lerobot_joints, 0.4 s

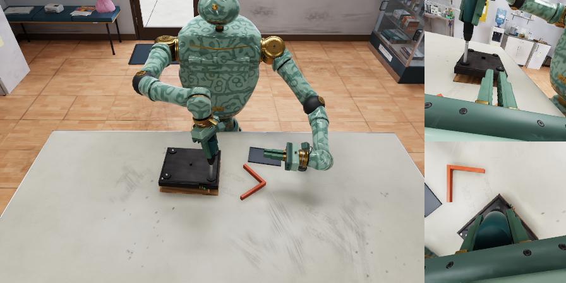R joints 103 12 -79 69 119 -104 31, 613 -16 220, 14 21 -97, 85 -53 1, 37. L joints 59 40 -48 58 -68 110 -132, 546 199 149, -16 -99 0, -99 16 1, 9. Torso joints 243. Base. Camera 1397 13 991, -73 -3 -68, -3 100 0
{"right_j1.pos": 102.8, "right_j2.pos": 12.3, "right_j3.pos": -79.2, "right_j4.pos": 69.4, "right_j5.pos": 119.3, "right_j6.pos": -103.9, "right_j7.pos": 31.2, "right_grip.pos": 34, "left_j1.pos": 59.2, "left_j2.pos": 39.5, "left_j3.pos": -47.7, "left_j4.pos": 58.4, "left_j5.pos": -68.5, "left_j6.pos": 110.0, "left_j7.pos": -132.4, "left_grip.pos": 8, "t1.pos": 243.4, "forward.pos": 0.0, "left.pos": 0.0, "turn_left.pos": 0.0}

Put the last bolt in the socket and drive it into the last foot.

{"right_j1.pos": 102.3, "right_j2.pos": 12.1, "right_j3.pos": -79.3, "right_j4.pos": 68.7, "right_j5.pos": 119.1, "right_j6.pos": -103.7, "right_j7.pos": 30.8, "right_grip.pos": 25, "left_j1.pos": 59.4, "left_j2.pos": 39.5, "left_j3.pos": -47.8, "left_j4.pos": 58.2, "left_j5.pos": -68.6, "left_j6.pos": 110.1, "left_j7.pos": -132.5, "left_grip.pos": 9, "t1.pos": 243.1, "forward.pos": 0.0, "left.pos": -0.1, "turn_left.pos": 0.0}
